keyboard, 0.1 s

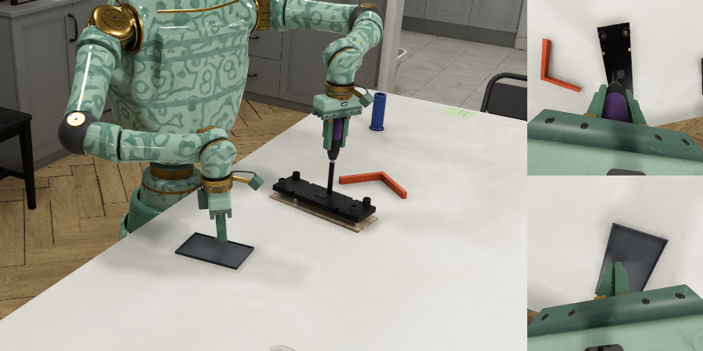R -55 820 1442, 9 100 3, 11 2 -99, 3. L 200 675 1654, 0 100 0, -87 0 -50, 31. Base. Camera 851, 2 42 91, 100 -5 0

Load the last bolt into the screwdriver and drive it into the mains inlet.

R> d8 r4 w10 i2 e5 x2 L> x30
